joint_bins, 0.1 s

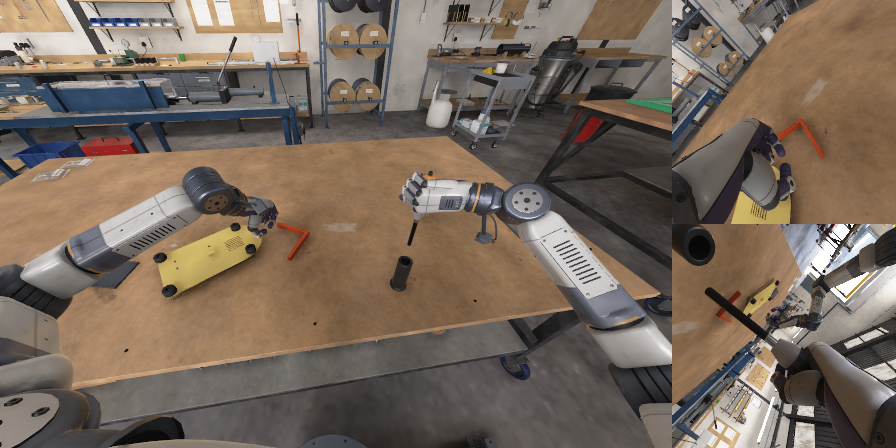R joints 51 38 -39 99 112 -47 -138, 620 -51 290, 79 61 -6, -61 78 -11, 0, tips 35 64 103, 20 38 68, 5 37 68, -9 33 63, -22 31 61. L joints 47 65 -42 116 58 -72 33, 539 300 142, -1 0 -100, -98 18 1, 3, tips 18 -34 106, 18 -60 108, 6 -44 74, -10 -40 66, -22 -39 59. Torso joints 622. Base. Head 12 42. Camera 132 17 580, 73 15 -67, 20 -98 0

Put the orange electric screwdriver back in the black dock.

126 128 129 130 130 126 126 0 128 128 128 128 128 128 128 128 128 128 128 128 128 128 128 128 128 128 128 128 128 128 9 128 128 128 128 128 128 128 128 128 128 128 128 128 128 128 128 128 128 128 128 128
